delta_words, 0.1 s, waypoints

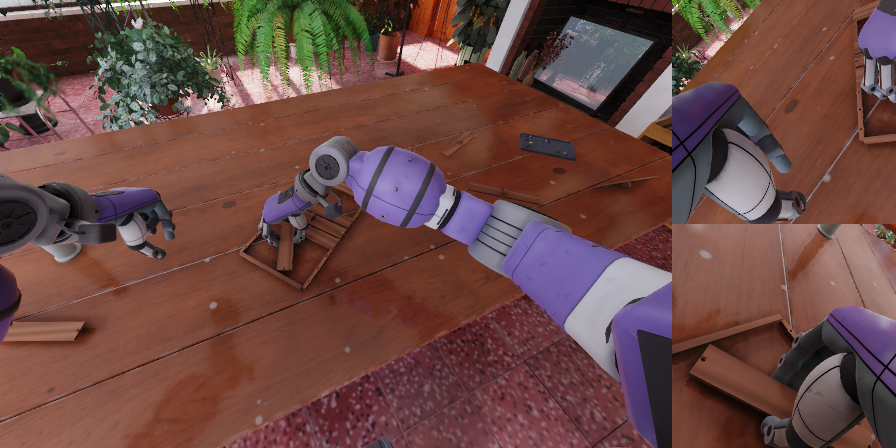R -105 464 347, 0 100 -1, -100 0 0, 28, tips 16 28 123, 24 70 125, 6 72 124, -10 40 64. L -280 349 253, 0 100 0, -3 0 -100, 9, tips 15 -29 125, 15 -64 125, 6 -43 74, -10 -40 66. Base. Head -23 50. Camera 480, 0 77 64, 100 0 0

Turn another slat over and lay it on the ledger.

R right 0 tipaway 1 close 16t500508498i500496499m500495499r500500497 L close 1t500500500i500500500m500500500r500500499 B500500500 E503500
